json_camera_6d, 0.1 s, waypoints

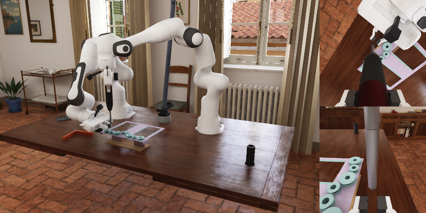R -287 109 1605, 87 30 -39, -46 25 -85, 11. L -271 -95 1539, 2 96 27, -17 -26 95, 37. Camera 669, -1 -96 -27
{"right": {"position": [-0.287, 0.109, 1.605], "rotation": [0.157, -0.923, -0.352, -0.463, 0.246, -0.851], "gripper": 0.011}, "left": {"position": [-0.271, -0.095, 1.539], "rotation": [-0.985, 0.061, -0.161, -0.171, -0.258, 0.951], "gripper": 0.037}}

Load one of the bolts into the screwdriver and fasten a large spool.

{"right": {"position": [-0.313, 0.105, 1.623], "rotation": [0.156, -0.923, -0.353, -0.462, 0.247, -0.852], "gripper": 0.011}, "left": {"position": [-0.277, -0.101, 1.548], "rotation": [-0.987, 0.056, -0.151, -0.160, -0.261, 0.952], "gripper": 0.027}}
